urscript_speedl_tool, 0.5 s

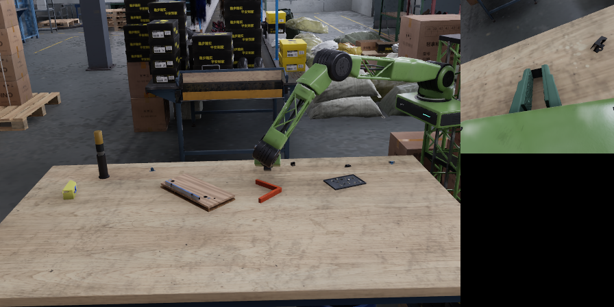R 148 837 1968, 10 56 82, 99 0 -12, 18. Base. Camera 845, -1 37 93, 100 3 0

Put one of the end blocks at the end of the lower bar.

speedl(in_tool([0.011, 0.002, -0.004, -0.06, -0.35, 0.05]), a=5)
rq_move(223)
set_base([0.000, 0.000, 0.000])
